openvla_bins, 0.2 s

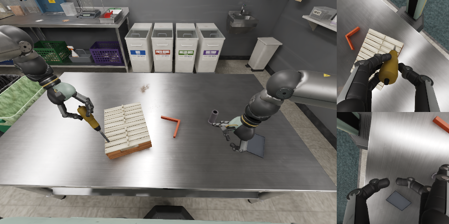R 264 134 572, -12 68 73, -29 -72 63, 12, tips 0 -16 129, 23 101 131, 0 14 131, -23 103 129. L -363 10 567, 40 73 55, -74 61 -27, 30, tips 0 19 144, 23 -12 144, 0 -29 146, -23 -14 145. Base. Camera 705, 0 -66 -75

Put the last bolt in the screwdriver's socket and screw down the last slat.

153 140 115 130 136 121 24 128 128 128 128 128 128 128 128 128 128 128 128 118 132 131 118 112 128 30 128 128 128 128 128 128 128 128 128 128 128 128 128 128 128
